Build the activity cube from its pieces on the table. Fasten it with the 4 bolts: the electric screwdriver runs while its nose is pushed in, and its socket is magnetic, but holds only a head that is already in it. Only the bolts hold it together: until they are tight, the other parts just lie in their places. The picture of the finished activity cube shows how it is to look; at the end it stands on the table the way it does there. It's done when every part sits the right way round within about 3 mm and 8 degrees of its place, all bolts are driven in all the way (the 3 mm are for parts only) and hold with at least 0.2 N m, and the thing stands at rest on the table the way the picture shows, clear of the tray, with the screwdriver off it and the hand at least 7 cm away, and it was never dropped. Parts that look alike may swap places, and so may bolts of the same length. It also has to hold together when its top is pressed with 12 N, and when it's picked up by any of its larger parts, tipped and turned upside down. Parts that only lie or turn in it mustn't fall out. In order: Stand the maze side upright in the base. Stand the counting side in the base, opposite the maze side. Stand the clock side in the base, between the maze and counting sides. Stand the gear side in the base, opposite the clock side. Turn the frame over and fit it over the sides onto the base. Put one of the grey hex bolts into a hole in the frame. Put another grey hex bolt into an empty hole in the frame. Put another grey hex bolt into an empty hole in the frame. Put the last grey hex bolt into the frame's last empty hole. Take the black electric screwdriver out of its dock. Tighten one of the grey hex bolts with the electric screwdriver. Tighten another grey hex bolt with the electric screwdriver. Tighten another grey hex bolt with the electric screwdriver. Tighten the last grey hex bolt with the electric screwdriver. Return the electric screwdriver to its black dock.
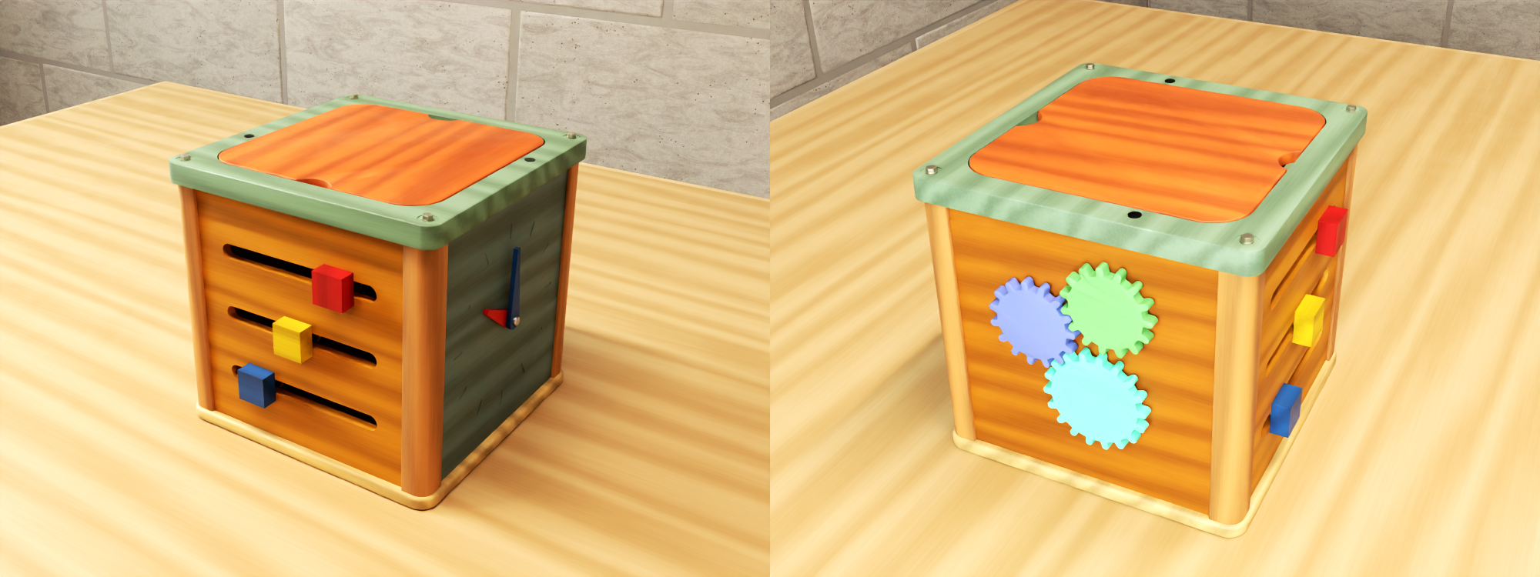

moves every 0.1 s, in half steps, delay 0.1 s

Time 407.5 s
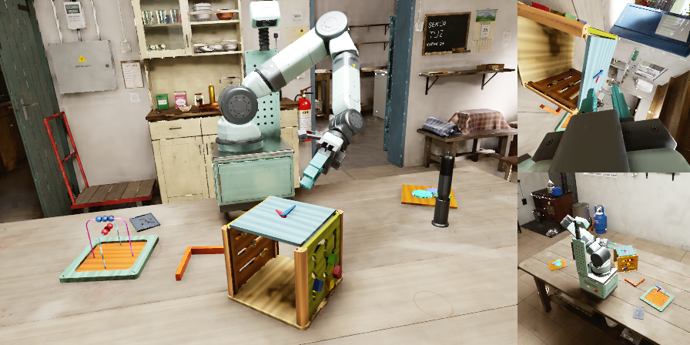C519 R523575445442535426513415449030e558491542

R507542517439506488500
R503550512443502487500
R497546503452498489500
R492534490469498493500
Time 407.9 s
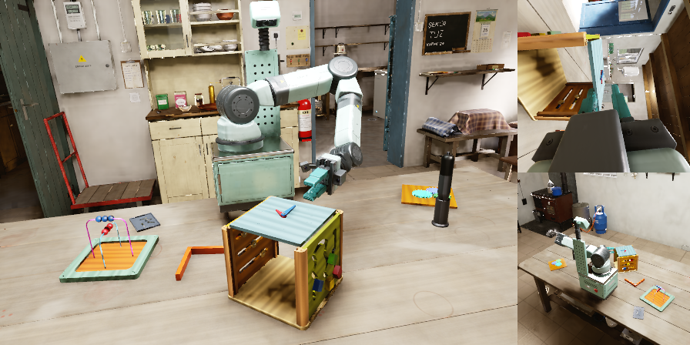C519 R524584449442507419503401489030e568524558

R491522489485498495500
R493510494495500498500
hold
hold
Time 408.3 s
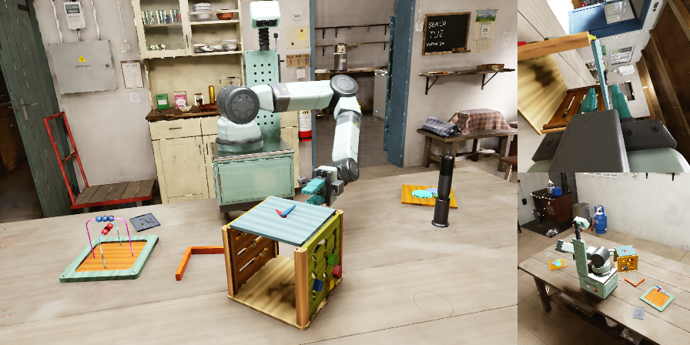C519 R523587447442499418501400500030e569539560

hold
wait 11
R498500496
R493502488
R485502478
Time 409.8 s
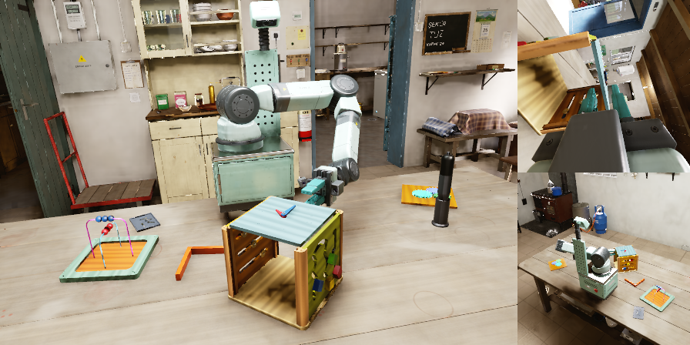C519 R523587447442500418501400500030e569539560

R481500473
R478500472
R481502475
R486502482
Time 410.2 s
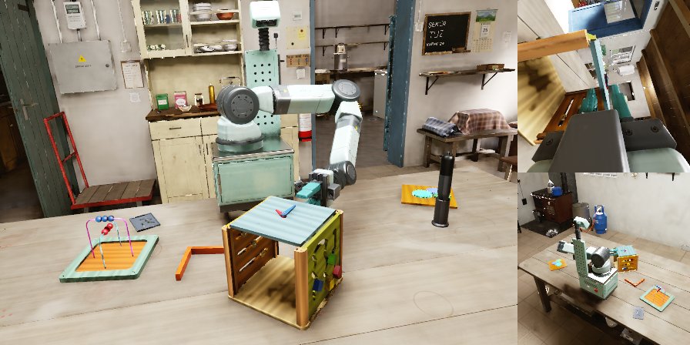C519 R519588441442500418501400500030e570543556

R492500490
hold
R500500500
R500500500502500499470
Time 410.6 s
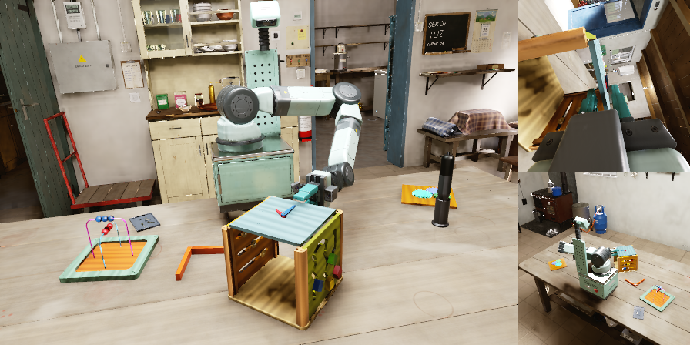C519 R517588439442499418501400500030e570545554

R500500500
hold
hold
hold
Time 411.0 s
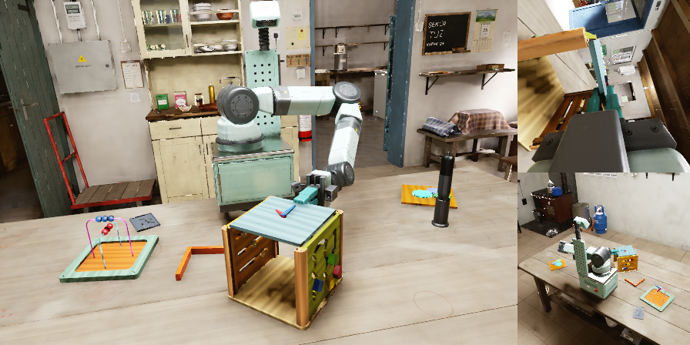C519 R517588439442500418501400499007e570545554

hold
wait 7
Re504484488
Re507460469
R500500500500500500500e509442453
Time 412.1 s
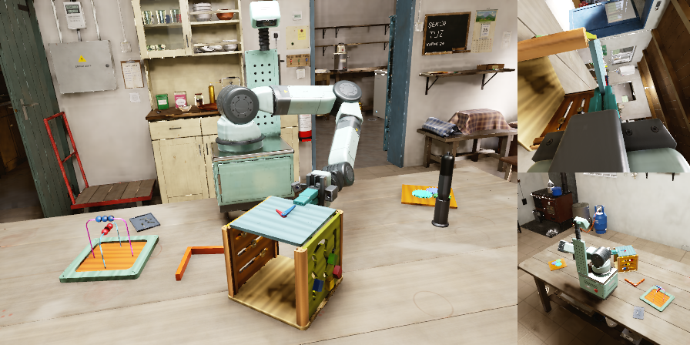C519 R517588439442500418500400499006e570544554

Re507436443
Re504436436
R500498500e499436434
R500484500503500497500e494432453
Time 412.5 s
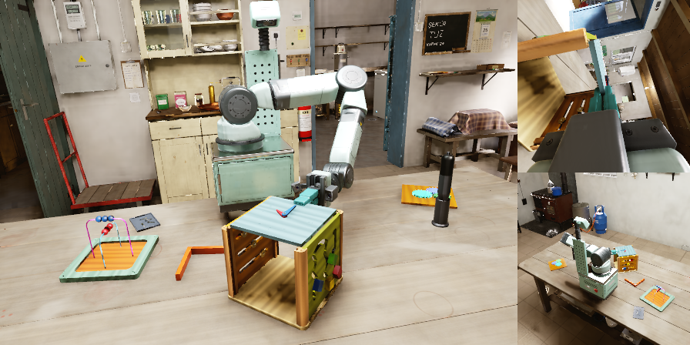C519 R517588439443500418500400499006e572531543

R500464500508500493500
R497438499518500486500
R496420495527500481500
R492418490531500476500
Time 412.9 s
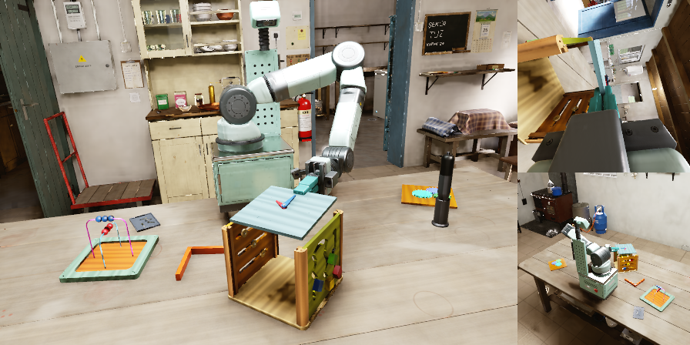C519 R517579439443513419493401490006e569513537

R488422487533500476500
R485432484531500476500
R486440482530500477500
R485448478528500480500
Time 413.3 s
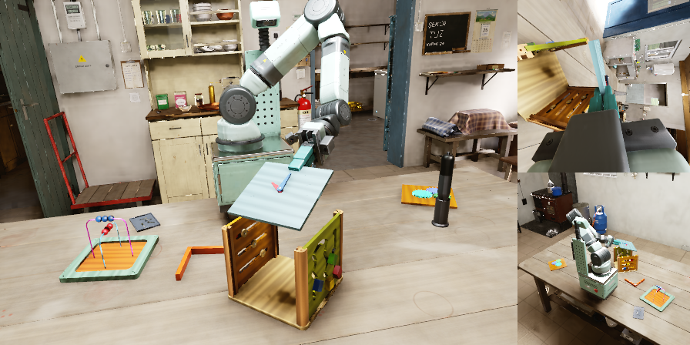C519 R515564436448541425476409467006e550479532

R482454477528500480500
R481458473530500477500
R479458470531500476500
R476466467531498476500
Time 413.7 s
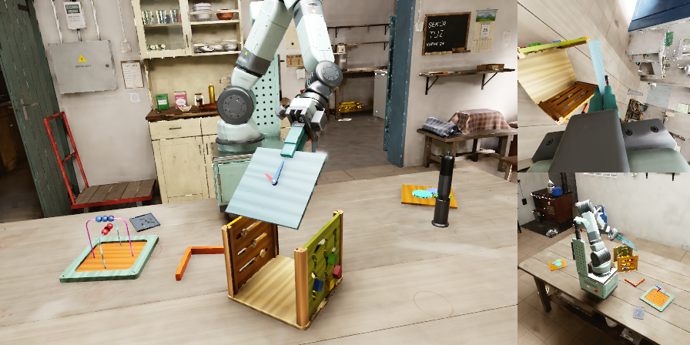C519 R511556432455562436464421450006e524459523

R473472466530498477500
R473480466528498480500
R476488467527498481500
R480500472523498482500
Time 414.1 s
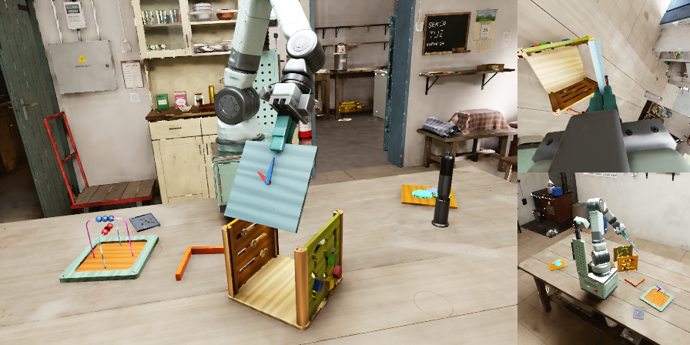C519 R505550425468583454452444433006e505452516

R485510478516498487500
R492512486509500494500
R495506493504500498500
R500502500
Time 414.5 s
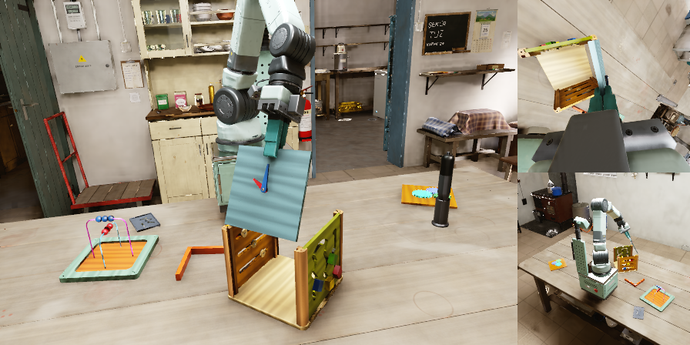C519 R503552421476590463448456427006e502453509

hold
hold
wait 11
R501500497
R502502495
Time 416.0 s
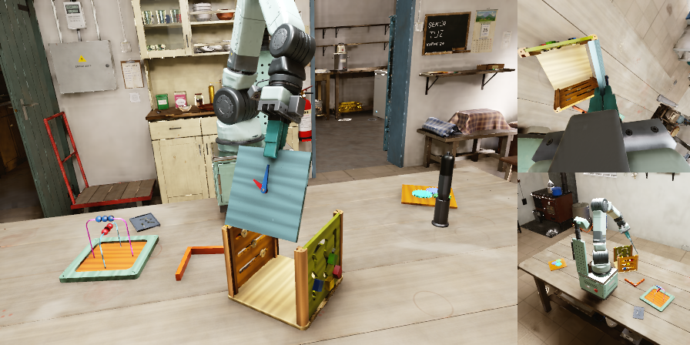C519 R503552421476590463448456427006e502453509

R502504495
R501506497499500498500
R499506498
R500506500
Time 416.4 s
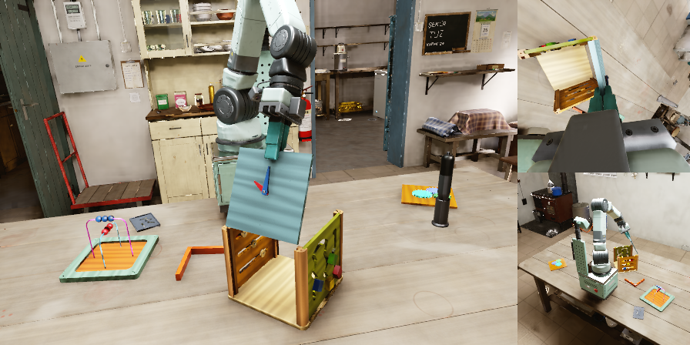C519 R503553420476590463448456427006e503454508

R500506500
hold
R500502500
R500502500
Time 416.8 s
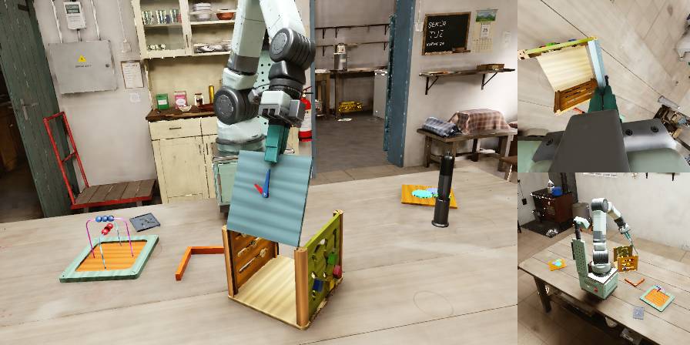C519 R503554420477590463447456427006e503454507

R500504500
hold
R500500500
hold
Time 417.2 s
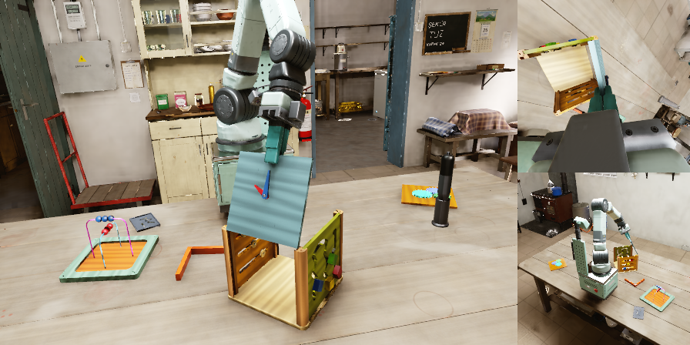C519 R503554420476590463447456427006e504454507

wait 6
R497500503
hold
R500502500501500502500
R504502498503500503500
R506502498503500503500
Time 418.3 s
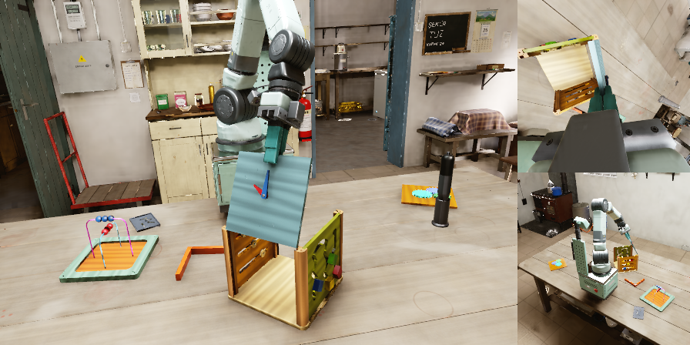C519 R503555420476590463448456427006e503454507

R503502497503500503500
R500498496506500498500
R495494493509500494500
R491492489513498490500
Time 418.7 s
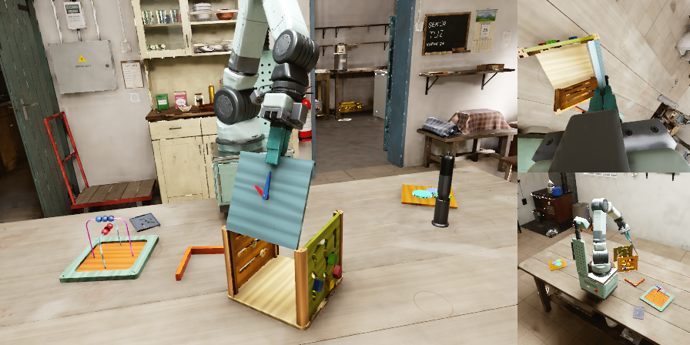C519 R503555420475591466448458425006e504455506

R489492483515498490500
R488492481515500490500
R489492483515502490500
R490494485515500490500
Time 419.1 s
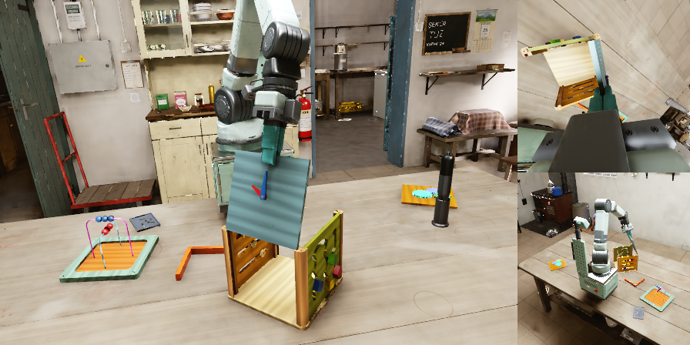C519 R501553416481595475446469422007e501456501

R490494485513498490500
R490496485513500490500
R489496483513502490500
R488496481515500490500
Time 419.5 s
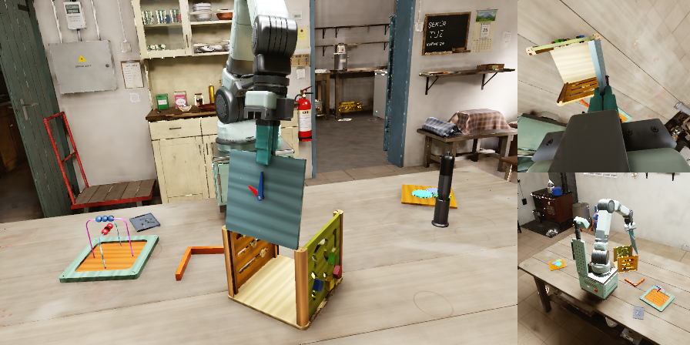C519 R499552413488598485444481419007e499458495

R488498481515498490500
R489500483514500488500
R490504485513500490500
R492506486510500492500
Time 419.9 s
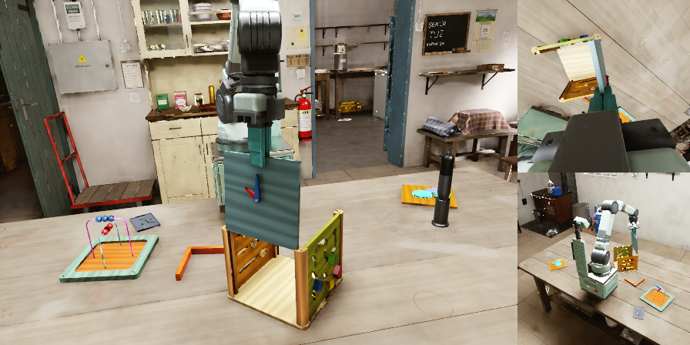C519 R496552409496600495443493418007e496461488

R495506489508500493500
hold
hold
hold
